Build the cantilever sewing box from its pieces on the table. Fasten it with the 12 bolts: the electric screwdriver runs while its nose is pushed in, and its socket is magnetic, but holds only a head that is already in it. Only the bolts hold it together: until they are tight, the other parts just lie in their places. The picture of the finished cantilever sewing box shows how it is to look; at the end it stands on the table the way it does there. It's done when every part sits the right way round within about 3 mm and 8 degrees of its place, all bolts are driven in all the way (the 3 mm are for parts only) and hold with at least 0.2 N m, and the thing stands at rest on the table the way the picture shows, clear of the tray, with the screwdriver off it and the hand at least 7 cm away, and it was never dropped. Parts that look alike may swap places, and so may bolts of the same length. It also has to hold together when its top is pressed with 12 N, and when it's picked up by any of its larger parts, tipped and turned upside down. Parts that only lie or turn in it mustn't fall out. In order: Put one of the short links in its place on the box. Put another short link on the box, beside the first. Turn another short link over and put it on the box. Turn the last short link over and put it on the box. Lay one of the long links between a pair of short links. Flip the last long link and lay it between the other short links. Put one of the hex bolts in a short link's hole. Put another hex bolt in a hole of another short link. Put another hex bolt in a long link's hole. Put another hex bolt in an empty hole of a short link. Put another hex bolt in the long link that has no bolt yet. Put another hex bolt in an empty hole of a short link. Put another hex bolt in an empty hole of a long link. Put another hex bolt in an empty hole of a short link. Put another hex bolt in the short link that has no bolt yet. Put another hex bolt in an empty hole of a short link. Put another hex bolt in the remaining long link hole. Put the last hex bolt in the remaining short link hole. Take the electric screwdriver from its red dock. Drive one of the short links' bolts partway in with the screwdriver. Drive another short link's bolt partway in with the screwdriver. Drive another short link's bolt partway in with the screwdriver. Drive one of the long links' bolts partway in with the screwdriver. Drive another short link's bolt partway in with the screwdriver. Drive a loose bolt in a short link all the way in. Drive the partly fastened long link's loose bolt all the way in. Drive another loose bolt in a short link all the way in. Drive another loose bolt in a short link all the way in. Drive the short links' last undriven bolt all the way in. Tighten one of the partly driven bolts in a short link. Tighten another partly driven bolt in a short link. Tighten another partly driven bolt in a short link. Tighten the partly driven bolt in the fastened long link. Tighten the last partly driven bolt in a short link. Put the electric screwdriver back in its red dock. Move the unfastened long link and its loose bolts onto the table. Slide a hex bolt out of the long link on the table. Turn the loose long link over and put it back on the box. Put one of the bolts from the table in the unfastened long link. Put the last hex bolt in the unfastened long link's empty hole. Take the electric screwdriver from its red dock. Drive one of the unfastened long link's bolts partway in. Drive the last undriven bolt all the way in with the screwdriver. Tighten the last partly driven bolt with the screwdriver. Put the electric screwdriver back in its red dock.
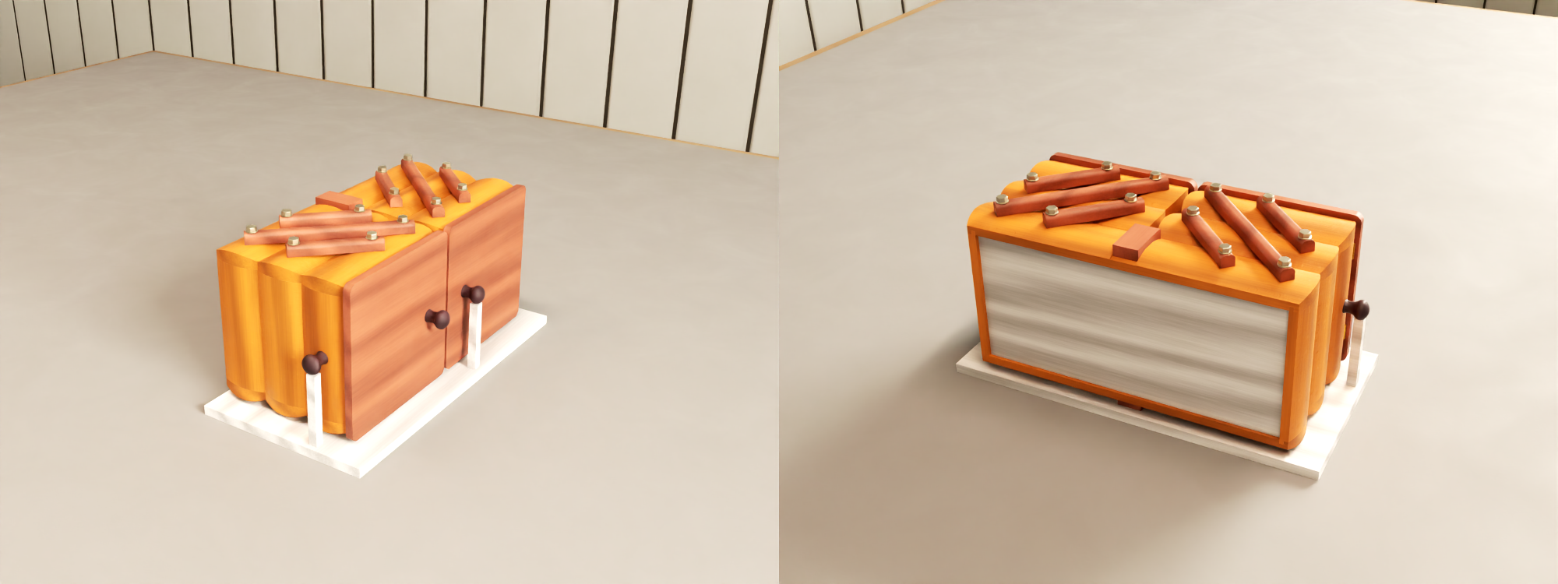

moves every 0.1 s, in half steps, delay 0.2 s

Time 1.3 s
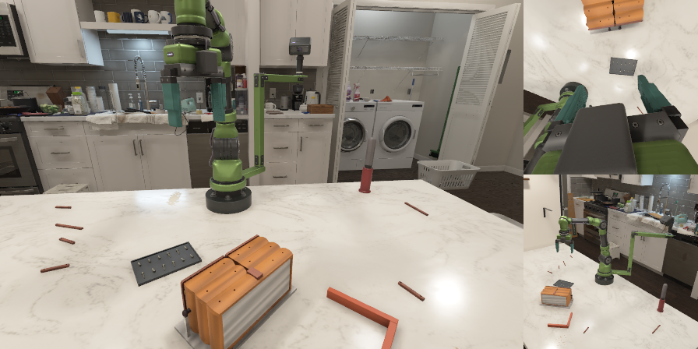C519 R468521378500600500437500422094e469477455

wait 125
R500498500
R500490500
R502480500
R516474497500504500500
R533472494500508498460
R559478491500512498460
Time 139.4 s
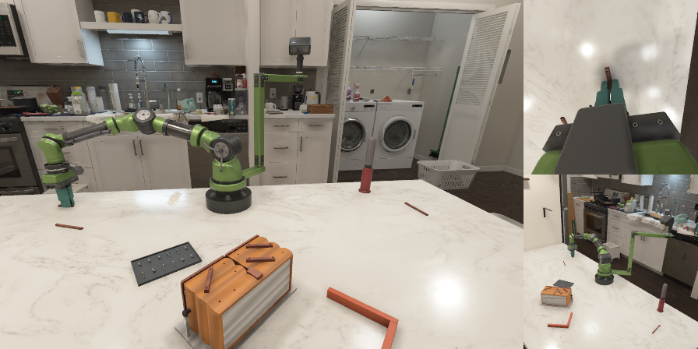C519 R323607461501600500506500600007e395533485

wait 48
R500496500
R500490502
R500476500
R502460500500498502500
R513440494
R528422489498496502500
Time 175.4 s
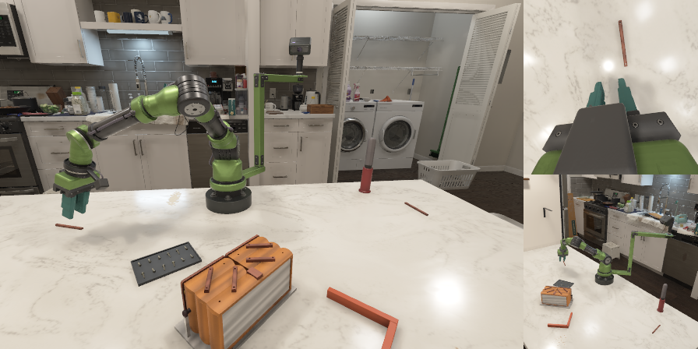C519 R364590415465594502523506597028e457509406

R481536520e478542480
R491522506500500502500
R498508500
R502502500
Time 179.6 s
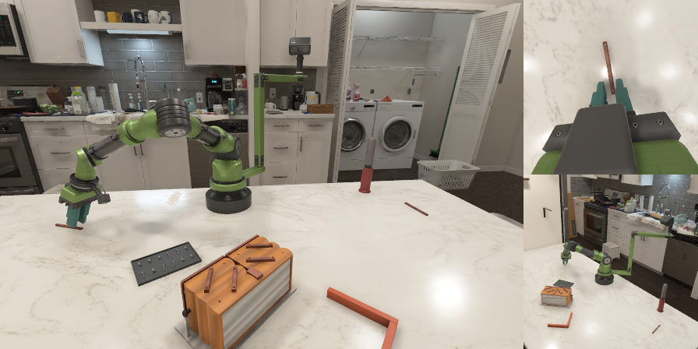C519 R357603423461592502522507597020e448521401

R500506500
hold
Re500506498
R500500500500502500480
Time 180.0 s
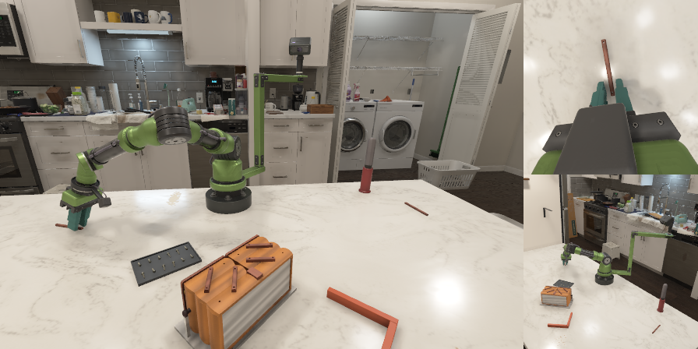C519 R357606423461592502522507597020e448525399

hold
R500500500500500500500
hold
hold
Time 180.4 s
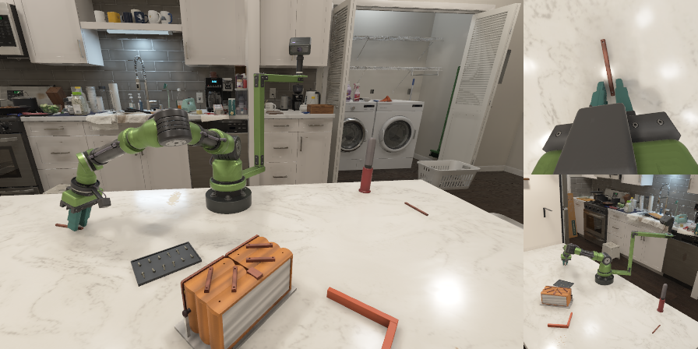C519 R357606423461592502523507597011e449526399

hold
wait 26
R500496500
R500490500
R502482498500492500500
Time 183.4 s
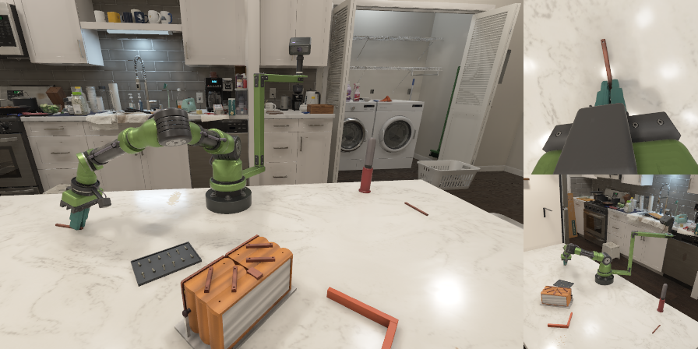C519 R357606424461592502523507597007e448526399

R505472495500482500500
R516458485500468500500
R529448470500454500500
R543446457502444500500
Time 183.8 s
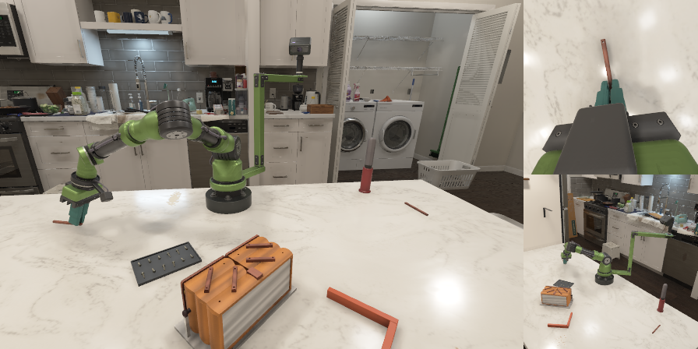C519 R358601423461592499514507599007e449522400

R553450447502440500500e545436534
R562458442502440500500
R570462438502442500500
R574464437502442500500
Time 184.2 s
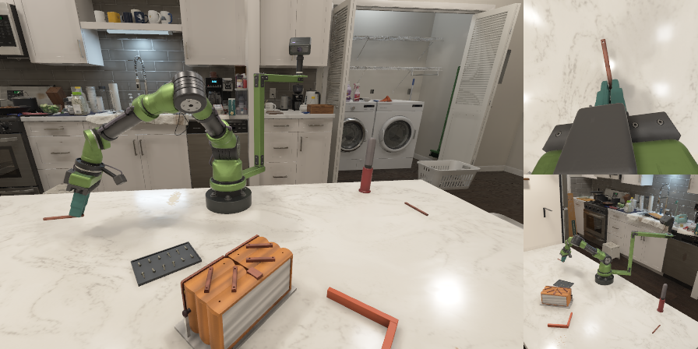C519 R368589413464592483471506596007e457507407

R576470439502442498500
R578474441500442498500e535460546
R583478442500442500500
R585480444500444500500
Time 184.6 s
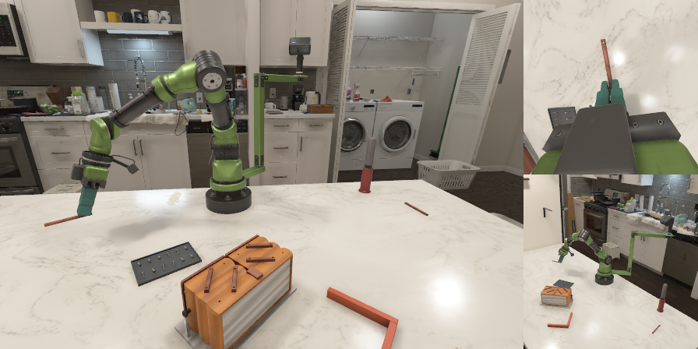C519 R387581398477592469429505570007e469493420

R587480443500444500500
R589482445500444500500
R590484449500446500500e521482535
R590486449500446500500
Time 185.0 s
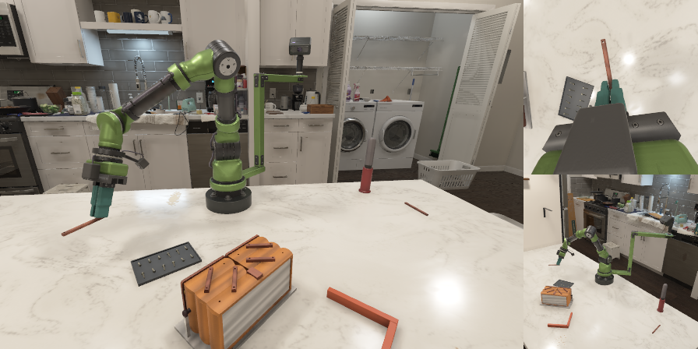C519 R406577385491592463406504534007e475486430

R592488450500444502500
R595488454500444502500
R596488458500444500500
R598490459500444500500e508496511
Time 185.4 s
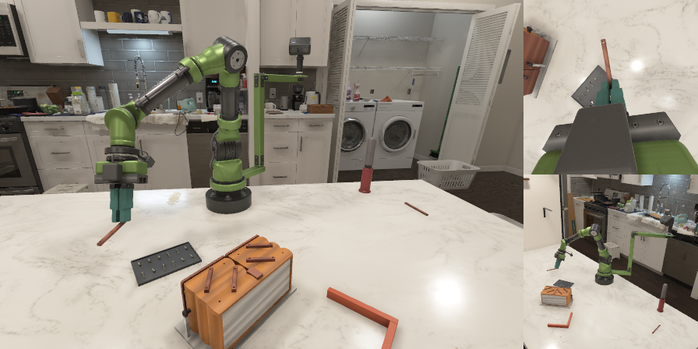C519 R424574376504592462400503498007e478484435

R597492462500444500500
R597496464500444500500
R595496466498442500500
R596496470498442500500
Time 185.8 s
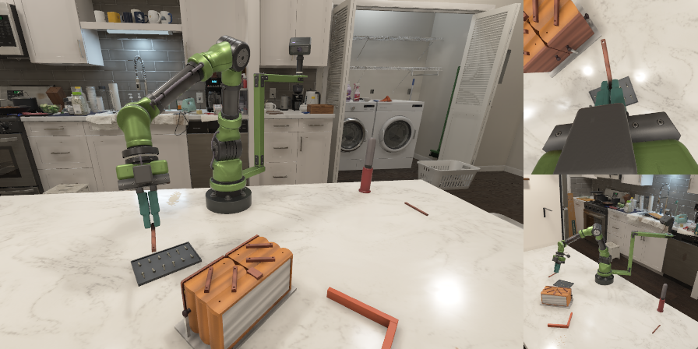C519 R445572367519593467410503456007e480483438

R595498474500442500500e517512483
R594500479500442500500
R592502483498440500500
R587504484498440498500
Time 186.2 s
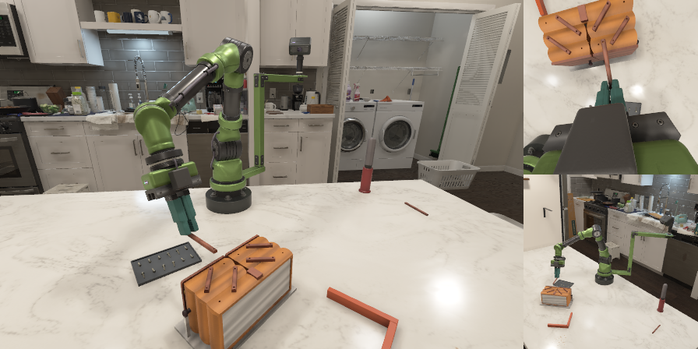C519 R469572361532593480442502418007e483485434

R579504485498442498500
R565508488498446500500
R551514492500450500500
R532516496500460498500
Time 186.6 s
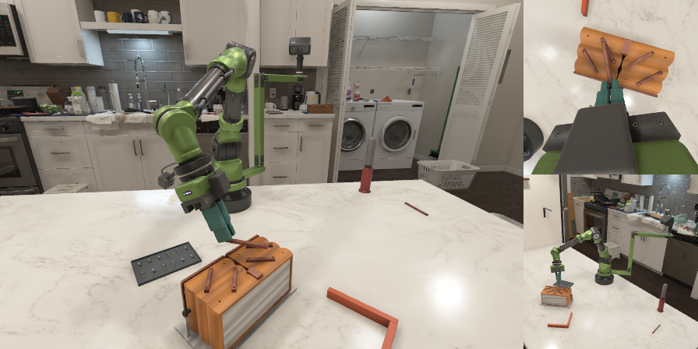C519 R486573358537593494483500401007e485488429

R516514499498472498500
R506514501500484500500
R500518502e509508492
R500516500
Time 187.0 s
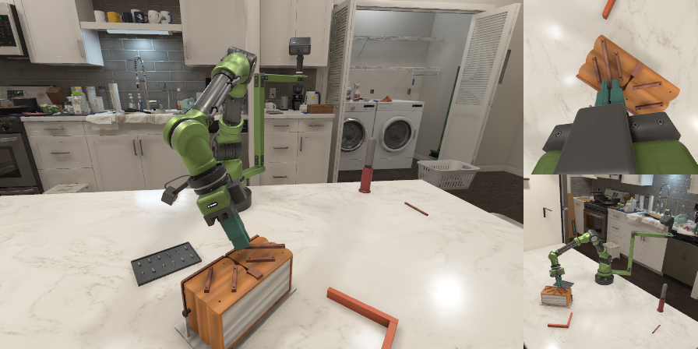C519 R491576357539592502505500400007e485491425

hold
hold
hold
hold
hold
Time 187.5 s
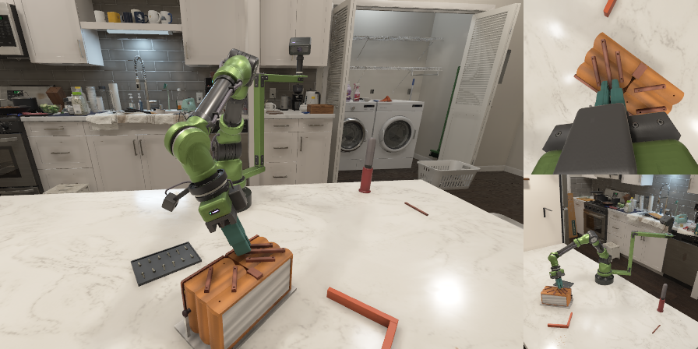C519 R491579357538592503506501400007e486492423

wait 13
R500502502
R498504502
R500504502
R500504500
R500504500
hold
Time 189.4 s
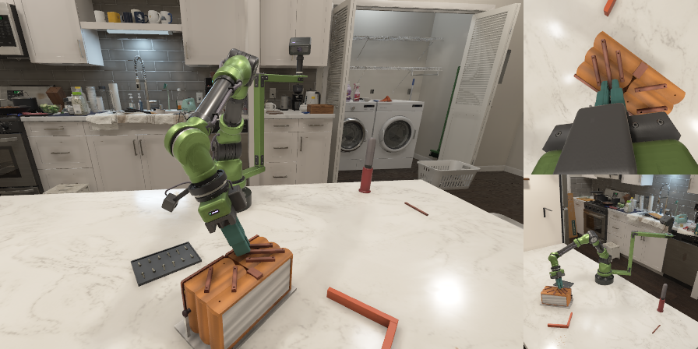C519 R490579357538592503506500400007e486492424

R500502500
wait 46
R500502500500500500514
R500502500500500500506
hold
hold
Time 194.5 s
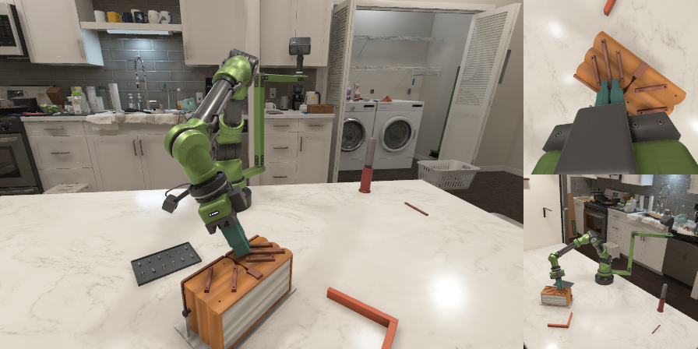C519 R491580357538592503506501400007e486492423

R500500500
R500488500
R502476502500498502500
R515472505499488504500
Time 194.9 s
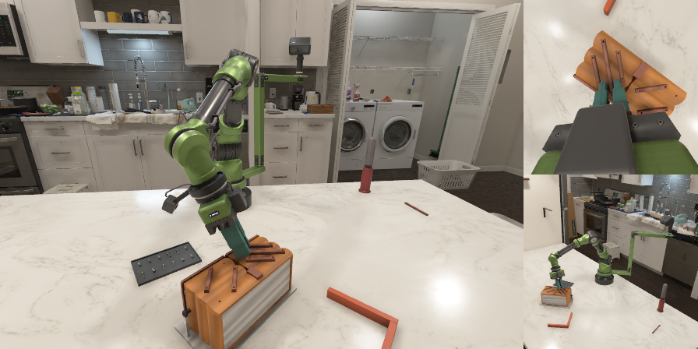C519 R490580357538592503506501400013e486493423

R534474510495476507515
R562478517494468509500
R584484525494466511500
R594492533494466511500
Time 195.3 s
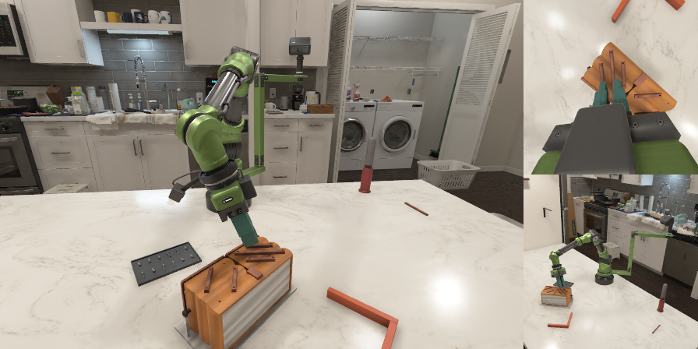C519 R496574359534594505518499402013e487491426

R592494538494468509500
R593498540493470507500e533494533
R591502540493472507500
R592502544493474505500
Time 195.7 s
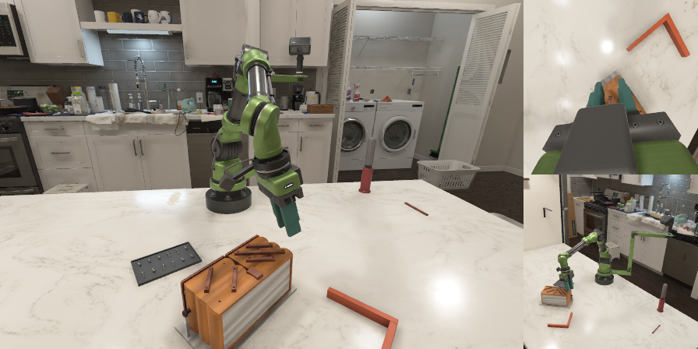C519 R516572366525596508542496409028e493488433

R592500548493474505500
R593502550493474505500
R593502550492476503500
R591504552492476503500
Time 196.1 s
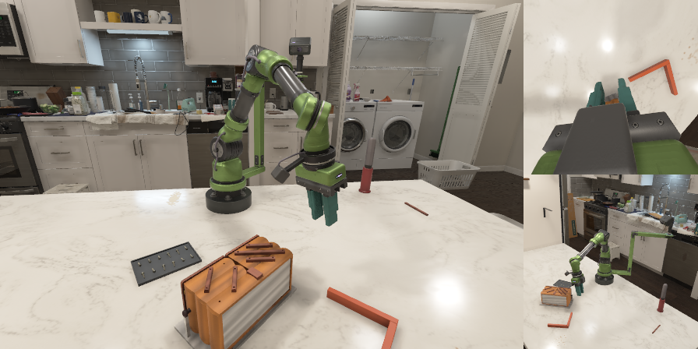C519 R539572378518598507562494422028e501488441

R590506557492476503500e534508528
R586508559492476503500
R584510558492478501500
R584510558492478501500
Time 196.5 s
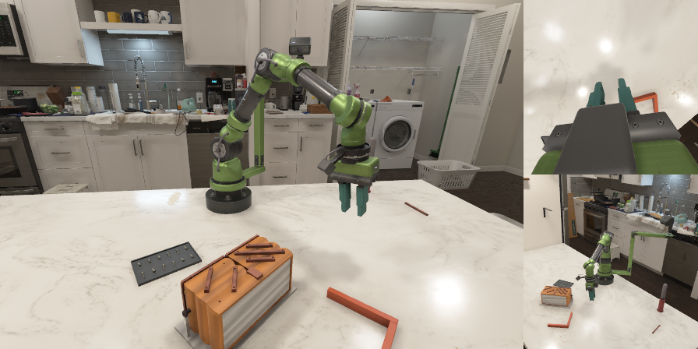C519 R556573388514599504574492433028e506489445

R584510558492478501500
R584512558492478501500
R582512560492476501500
R579512563492478501500e540526529
